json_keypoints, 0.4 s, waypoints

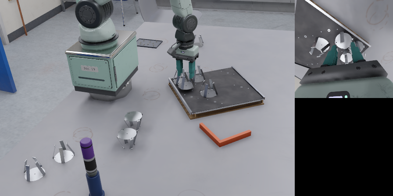R 342 44 103, 0 0 -100, -98 18 0, 43. Camera 714 -1230 812, -34 78 -52, 93 36 -7
{"arm": {"points": [341.7, 43.3, 223.4, 372.4, 37.9, 103.4, 310.8, 49.2, 103.5]}}

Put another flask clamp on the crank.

{"arm": {"points": [341.5, 44.3, 214.7, 367.3, 39.8, 94.6, 315.3, 49.3, 94.7]}}
